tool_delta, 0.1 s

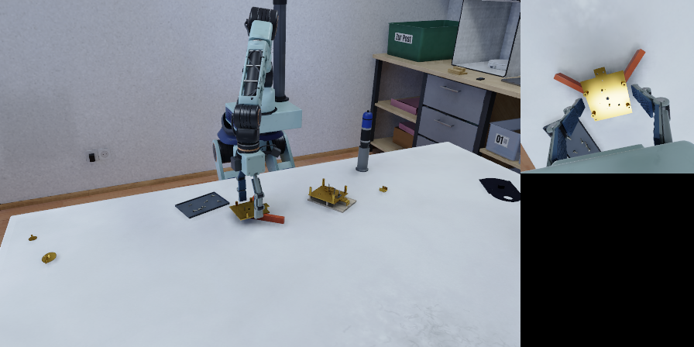R -37 627 1096, 1 100 0, 44 0 -90, 104. Base. Camera 663, 0 43 90, 100 1 0

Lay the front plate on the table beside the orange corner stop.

R500500491
